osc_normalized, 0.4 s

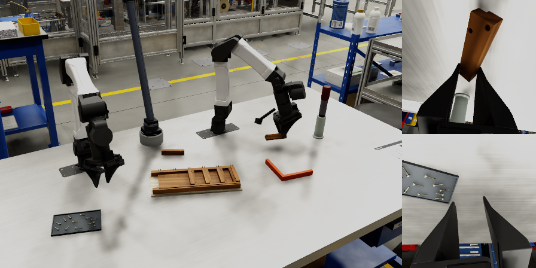R 321 -326 95, 31 3 -95, -22 97 -4, 40. L 277 481 40, 17 30 -94, -96 28 -9, 26. Camera 1417 -640 873, -75 47 -48, 52 85 2

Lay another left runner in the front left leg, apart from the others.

[0.304, 0.419, -0.069, 0.034, -0.357, 0.211, -0.06, 0.152, -0.296, 0.102, -0.254, -0.108, -0.029, 0.58]
